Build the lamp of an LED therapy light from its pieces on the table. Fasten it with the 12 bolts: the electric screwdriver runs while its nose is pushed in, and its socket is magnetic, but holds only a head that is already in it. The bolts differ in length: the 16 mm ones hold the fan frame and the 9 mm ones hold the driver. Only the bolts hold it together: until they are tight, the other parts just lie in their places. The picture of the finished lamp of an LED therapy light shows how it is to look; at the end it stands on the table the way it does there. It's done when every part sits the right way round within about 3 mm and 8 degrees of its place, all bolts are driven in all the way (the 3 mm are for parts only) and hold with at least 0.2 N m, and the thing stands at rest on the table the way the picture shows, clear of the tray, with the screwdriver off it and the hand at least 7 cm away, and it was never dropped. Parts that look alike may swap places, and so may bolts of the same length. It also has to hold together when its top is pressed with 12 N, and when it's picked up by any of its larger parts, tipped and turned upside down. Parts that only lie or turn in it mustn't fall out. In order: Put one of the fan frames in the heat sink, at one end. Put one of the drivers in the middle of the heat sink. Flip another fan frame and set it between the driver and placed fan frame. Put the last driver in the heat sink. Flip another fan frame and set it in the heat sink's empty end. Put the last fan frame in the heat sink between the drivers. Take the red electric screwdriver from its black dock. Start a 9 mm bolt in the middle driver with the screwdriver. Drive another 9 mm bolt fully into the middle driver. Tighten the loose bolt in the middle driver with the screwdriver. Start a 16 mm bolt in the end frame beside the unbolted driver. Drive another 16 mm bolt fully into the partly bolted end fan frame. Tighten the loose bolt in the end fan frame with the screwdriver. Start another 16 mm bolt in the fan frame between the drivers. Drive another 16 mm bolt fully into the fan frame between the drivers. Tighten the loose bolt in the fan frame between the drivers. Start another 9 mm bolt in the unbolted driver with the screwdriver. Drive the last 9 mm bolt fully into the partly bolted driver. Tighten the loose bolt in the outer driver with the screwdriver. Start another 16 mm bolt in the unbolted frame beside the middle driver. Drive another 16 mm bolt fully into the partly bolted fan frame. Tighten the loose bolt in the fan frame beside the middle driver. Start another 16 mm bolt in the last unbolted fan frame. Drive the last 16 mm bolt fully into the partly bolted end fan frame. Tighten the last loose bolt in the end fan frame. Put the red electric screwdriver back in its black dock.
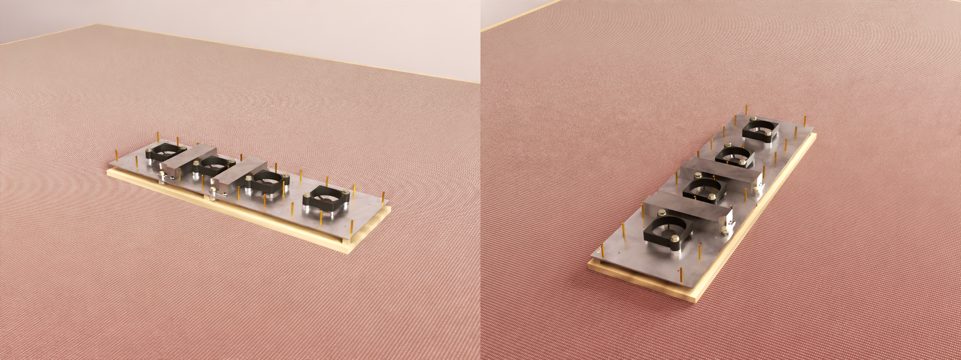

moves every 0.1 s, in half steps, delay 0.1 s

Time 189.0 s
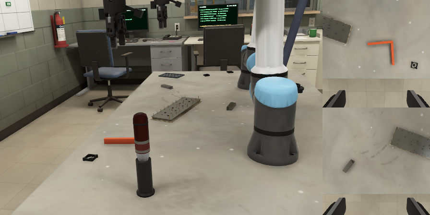C518 R500530660501600499481500402085 L461535534500600500481500402086

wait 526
R500504502 L500502498
R500508504500502500500 L498508496
R500522512500506500500 L492522486500502500500
R501538524500510500460 L485536472500502500461
R497558536500516500460 L479554459500504500500
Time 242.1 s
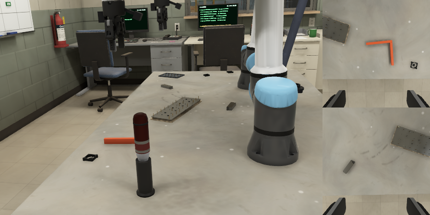C518 R500535663501600499477500403073 L459539531501600500480500402085

R493574544500520500464 L475566451
R493584550500522500500 L474576443500504500500
R498586552500524502500 L476582437500506500500
R500582554502524502500 L474582439
R500586558502524500500 L468582441498504502500
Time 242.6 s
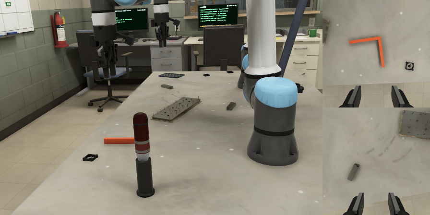C518 R499557676501600499457499410037 L452560515501600501476501403047

R498584556502524500500 L468582441498506502500
R498582556502524502500 L472584437
R500584556502524502500 L476586437500504502500
R500586556500524500500 L478582439500506502500
R500588554500524500500 L478580441498506502500
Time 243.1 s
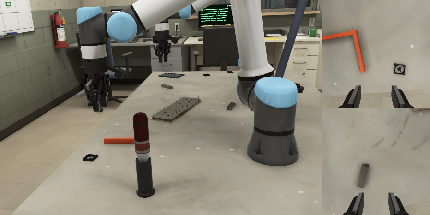C518 R498580692501600499438499421037 L445583498501600501472501404047

R497584550502524502500 L476576443498504502500
R495572544502520502500 L476566449500504502500
R497560538502516500500 L479556455
R499544528502512500500 L481542465498502500500
R499528518502508502500 L485528476498502500500
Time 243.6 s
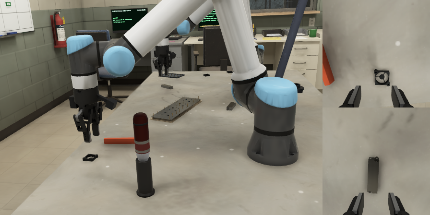C518 R497597702501600499426500433037 L439599486501600501469501405047

R498516510500506502500 L490516486
R500508504
L498502500
R500502500
hold
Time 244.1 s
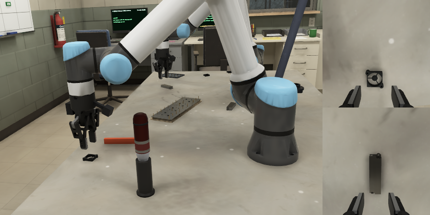C518 R497600704500600499424499436038 L437602483501600500468500405047

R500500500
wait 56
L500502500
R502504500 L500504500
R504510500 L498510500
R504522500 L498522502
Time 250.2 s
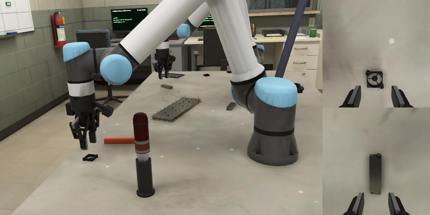C518 R498601704500600499424499435037 L437602483501600500468500405047

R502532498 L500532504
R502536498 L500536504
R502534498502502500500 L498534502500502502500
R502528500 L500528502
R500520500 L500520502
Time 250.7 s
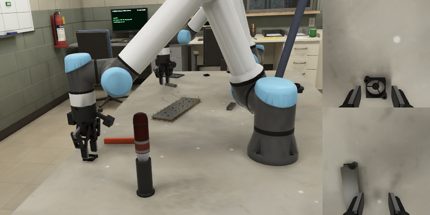C518 R498610704501600500423500436038 L437611484500600500467500406047

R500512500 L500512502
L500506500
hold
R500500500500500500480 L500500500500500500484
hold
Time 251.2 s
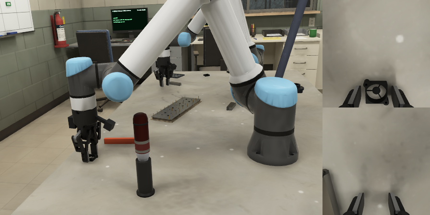C518 R498612704500600500423500436032 L437613484500600500467500406036

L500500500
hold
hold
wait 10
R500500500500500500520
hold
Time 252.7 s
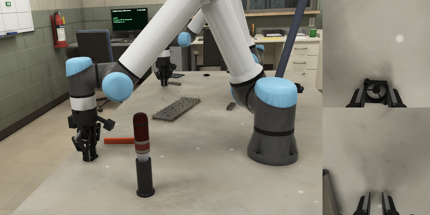C518 R498612704500600500423500436017 L437613484500600500467500406032

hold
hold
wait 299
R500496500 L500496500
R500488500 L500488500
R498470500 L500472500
